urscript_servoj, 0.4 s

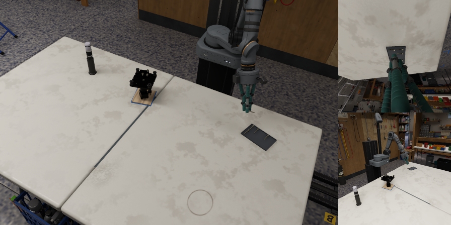R joints -62 40 11 139 41 14 48, 435 306 115, 28 27 -92, -91 -24 -35, 14. Torso joints 679. Base. Camera 1534 391 1098, -64 -29 -71, -45 89 4
servoj([-1.0807, 0.7060, 0.1899, 2.4288, 0.7227, 0.2498, 0.8453])
rq_move(227)
set_torso([0.679])
set_base([0.000, 0.000, 0.0000])

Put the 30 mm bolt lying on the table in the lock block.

servoj([-1.1375, 1.0415, 0.1275, 2.5018, 1.0516, 0.3859, 0.4948])
rq_move(255)
set_torso([0.677])
